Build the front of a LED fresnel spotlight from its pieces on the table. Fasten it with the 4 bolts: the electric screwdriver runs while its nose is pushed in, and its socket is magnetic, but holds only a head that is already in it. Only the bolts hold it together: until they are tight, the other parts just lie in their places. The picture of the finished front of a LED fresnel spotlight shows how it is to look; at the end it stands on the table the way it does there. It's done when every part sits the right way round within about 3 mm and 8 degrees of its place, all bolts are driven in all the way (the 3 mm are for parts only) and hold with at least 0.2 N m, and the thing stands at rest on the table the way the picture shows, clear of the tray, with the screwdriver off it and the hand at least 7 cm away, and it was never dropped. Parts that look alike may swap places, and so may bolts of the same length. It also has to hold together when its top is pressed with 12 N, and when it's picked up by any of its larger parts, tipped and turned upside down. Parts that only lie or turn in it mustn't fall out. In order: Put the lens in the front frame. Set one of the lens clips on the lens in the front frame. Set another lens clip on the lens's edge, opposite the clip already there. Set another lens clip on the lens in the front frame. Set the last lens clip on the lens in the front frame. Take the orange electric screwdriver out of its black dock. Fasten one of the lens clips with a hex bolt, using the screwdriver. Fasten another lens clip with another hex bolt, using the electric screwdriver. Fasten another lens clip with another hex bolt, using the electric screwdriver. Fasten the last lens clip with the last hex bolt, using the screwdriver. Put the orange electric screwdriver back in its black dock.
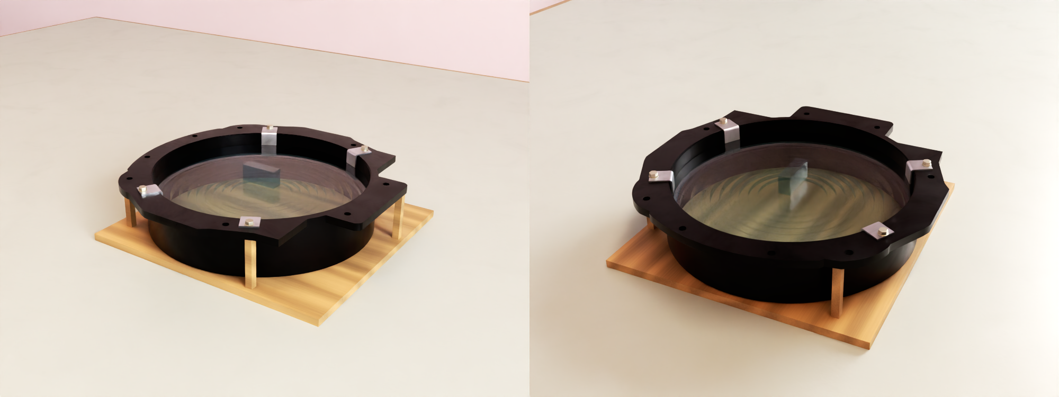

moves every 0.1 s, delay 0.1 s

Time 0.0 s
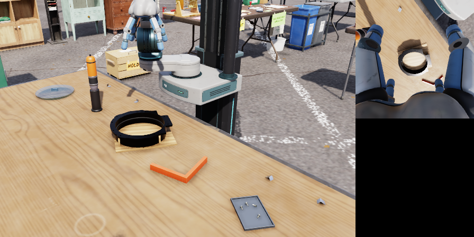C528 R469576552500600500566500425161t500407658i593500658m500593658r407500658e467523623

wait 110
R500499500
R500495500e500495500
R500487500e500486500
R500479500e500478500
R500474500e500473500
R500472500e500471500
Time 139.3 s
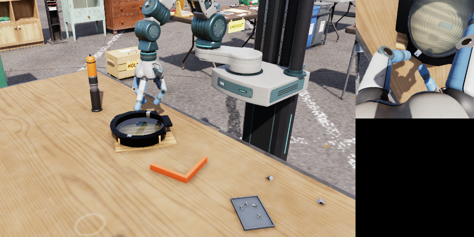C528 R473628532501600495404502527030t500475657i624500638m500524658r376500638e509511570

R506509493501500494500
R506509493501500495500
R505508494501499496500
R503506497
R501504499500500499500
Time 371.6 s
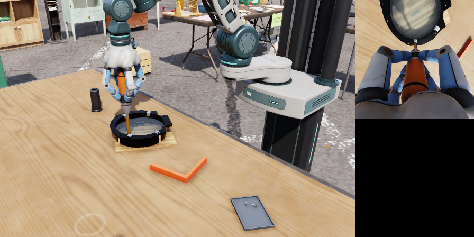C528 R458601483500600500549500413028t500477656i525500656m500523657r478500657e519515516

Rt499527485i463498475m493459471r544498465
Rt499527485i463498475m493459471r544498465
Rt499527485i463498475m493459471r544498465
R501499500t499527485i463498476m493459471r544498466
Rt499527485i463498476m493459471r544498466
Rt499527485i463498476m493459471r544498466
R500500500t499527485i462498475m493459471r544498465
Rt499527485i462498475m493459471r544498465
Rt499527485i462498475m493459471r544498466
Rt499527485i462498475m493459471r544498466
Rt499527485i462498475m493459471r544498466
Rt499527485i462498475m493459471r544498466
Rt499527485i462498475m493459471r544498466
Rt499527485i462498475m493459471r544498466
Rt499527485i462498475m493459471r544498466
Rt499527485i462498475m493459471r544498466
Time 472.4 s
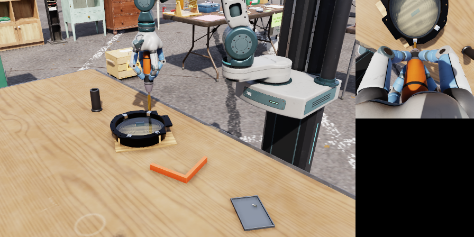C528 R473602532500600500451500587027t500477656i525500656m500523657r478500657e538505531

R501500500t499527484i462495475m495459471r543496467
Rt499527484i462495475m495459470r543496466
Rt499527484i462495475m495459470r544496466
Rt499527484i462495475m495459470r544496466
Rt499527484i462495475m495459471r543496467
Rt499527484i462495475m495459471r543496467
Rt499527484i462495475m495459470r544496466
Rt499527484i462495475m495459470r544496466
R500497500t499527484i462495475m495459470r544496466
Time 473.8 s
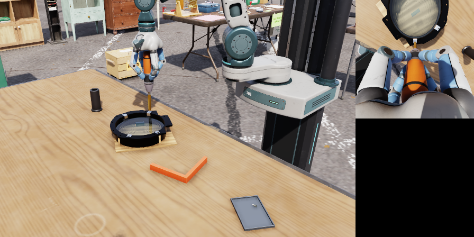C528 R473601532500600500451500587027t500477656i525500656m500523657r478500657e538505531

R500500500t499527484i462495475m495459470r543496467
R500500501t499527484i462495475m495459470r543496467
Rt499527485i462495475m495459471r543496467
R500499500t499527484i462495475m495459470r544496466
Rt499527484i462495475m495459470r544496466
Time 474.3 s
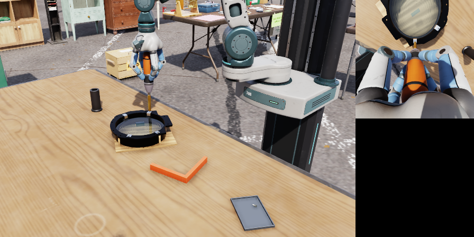C528 R473602532500600500451500587027t500477656i525500656m500523657r478500657e538505531

Rt499527484i462495475m495459470r543496467
Rt499527484i462495475m495459470r543496467
Rt499527484i462495475m495459470r543496467
R501497500t499527485i462495475m495459471r544496467
R501496501t499527485i462495475m495459471r544496467
Rt499527484i462495475m495459470r543496467
Rt499527484i462495475m495459470r543496467
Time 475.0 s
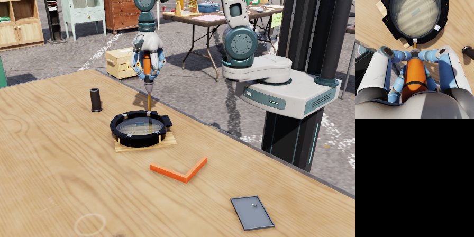C528 R473601532500600500451500587027t500477656i525500656m500523657r478500657e538505531

R500499500t499527485i462495475m495459471r544496467
R500500500t499527485i462495475m495459471r544496467
Rt499527484i462495475m495459470r544496467
R501500500t499527484i462495475m495459470r543496467
Rt499527484i462495475m495459470r543496467
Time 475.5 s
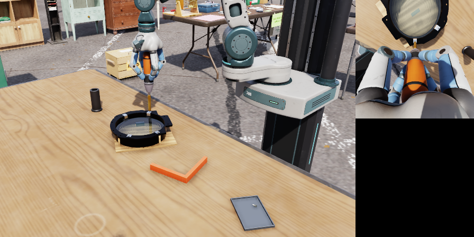C528 R473602532500600500451500587027t500477656i525500656m500523657r478500657e538505531

R500499500t499527485i462495475m495459471r544496467
Rt499527484i462495475m495459470r544496466
Rt499527484i462495475m495459470r544496467
Rt499527484i462495475m495459470r543496467
Rt499527484i462495475m495459470r543496467
R500498500t499527484i462495475m495459470r543496467
R500497500t499527485i462495475m495459471r544496467
Rt499527485i462495475m495459471r544496467
R501497500t499527484i462495475m495459470r543496467
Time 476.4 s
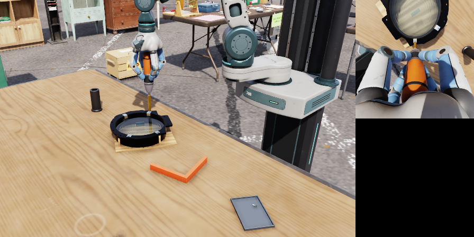C528 R473602532500600500451500587027t500477656i525500656m500523657r478500657e538505531

R500498499t499527484i462495475m495459470r543496467
R500500499t499527484i462495475m495459470r543496467
Rt499527484i462495475m495459470r543496467
R500500500t499527484i462495475m495459470r543496467
Rt499527484i462495475m495459470r543496467
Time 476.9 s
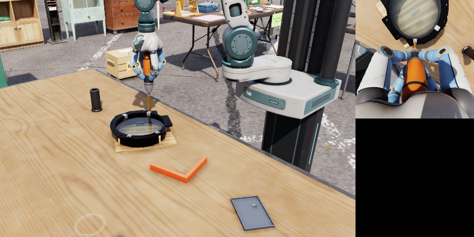C528 R473602532500600500451500587027t500477656i525500656m500523657r478500657e538505531

Rt499527484i462495475m496459470r543496467
Rt499527484i462495475m496459470r543496467
Rt499527484i462495475m496459470r543496467
Rt499527484i462495475m496459470r543496467
Rt499527484i462495475m496459470r543496467
R501500501t499527484i462495475m496459470r543496467
R501501501t499527484i462495475m496459470r543496467
R500503500t499527485i462495475m496459470r543496467
R500504500t499526485i462495475m496459470r543496467
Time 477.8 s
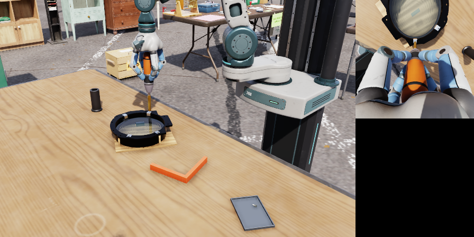C528 R473602532500600500451500587027t500477656i525500656m500523657r478500657e538505531

Rt499526485i462495475m496459470r543496468
Rt499526485i462495475m496459470r543495468
R500503500t499527485i462495475m496459470r543496468
Rt499527485i462495475m496459470r543496468
Rt499526485i462495475m496459470r543496468
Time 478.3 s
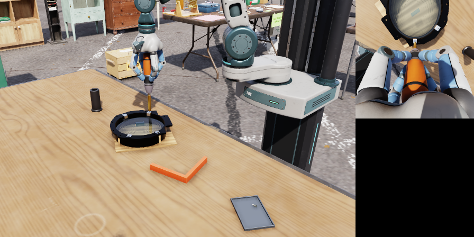C528 R473603532500600500451500587027t500477656i525500656m500523657r478500657e538506531

Rt499526485i462495475m496459470r543496468
R500503500t499526485i462495475m496459470r543496468
Rt499527485i462495475m496459470r543496468
Rt499526485i462495475m496459470r543495468
Rt499526485i462495475m496459470r543496468
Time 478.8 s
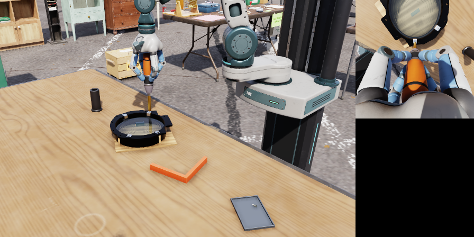C528 R473603532500600500451500587027t500477656i525500656m500523657r478500657e537506531

R501503500t499526485i462495475m496459470r543496468
Rt499526485i462495475m496459470r543496468
Rt499526485i462495475m496459470r543496468
R500503499t499526485i462495475m496459470r543496468
Rt499526485i462495475m496459470r543496468
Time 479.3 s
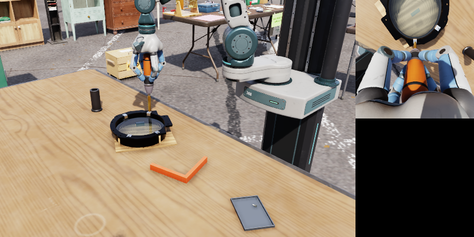C528 R473603532500600500451500587027t500477656i525500656m500523657r478500657e537506531

R500503500t499527485i462495475m496459470r543495468
Rt499527485i462495475m496459470r543495468
Rt499526485i462495475m496459470r543495468
Rt499526485i462495475m496459470r543496468
R501503500t499526485i462495475m496459470r543495468
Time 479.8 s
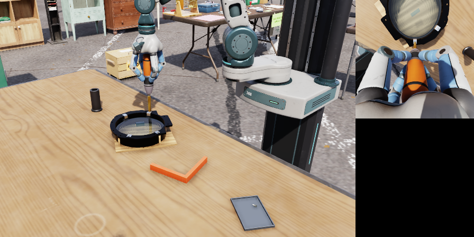C528 R473604532500600500451500587027t500477656i525500656m500523657r478500657e537506531

Rt499526485i462495475m496459470r543495468
R500503500t499526485i462495475m496459470r543495468
Rt499527485i462495475m496459470r543496468
Rt499526485i462495475m496459470r543496468
Rt499526485i462495475m496459470r542495469
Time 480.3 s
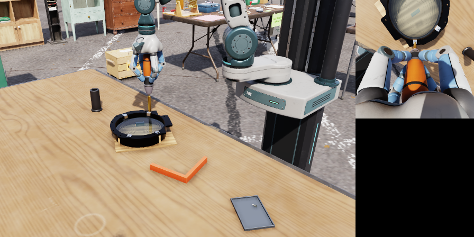C528 R473604532500600500450500587027t500477656i525500656m500523657r478500657e537506531

Rt499526485i462495475m496459470r542495469
Rt499526485i462495475m496459470r543495468
Rt499526485i462495475m496459470r543496468
Rt499526485i462495475m496459470r542495469
Rt499526485i462495475m496459470r542495469e498501495
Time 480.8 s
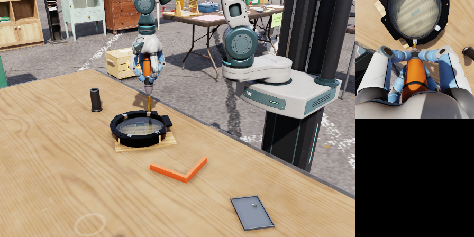C528 R473604532500600500451500587027t500477656i525500656m500523657r478500657e537506531

Rt499526485i462495475m496459470r543495468
R501501499t499526485i462495475m496459470r543496468
R501500500t499527485i462495475m496459470r542495469
R501499500t499527485i462495475m496459470r542495469
R500497500t499526485i462495475m496459470r543496468
